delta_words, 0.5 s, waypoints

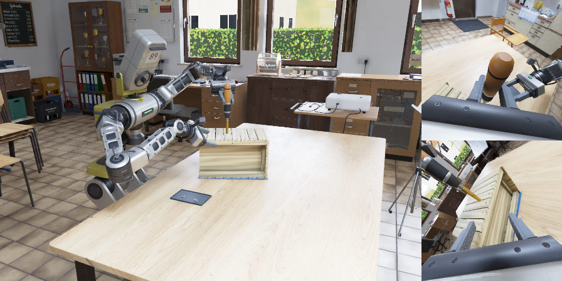R -5 443 1489, 67 41 62, 40 50 -77, 73. L 74 295 1562, 20 51 -83, -97 0 -24, 30. Base. Camera 662, 0 29 96, 100 0 0

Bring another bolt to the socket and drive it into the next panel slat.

R left 35 down 60 near 37 tipaway 9 cw 24 tipleft 38 close 63 L left 20 up 63 tipaway 0 close 29 B500500500
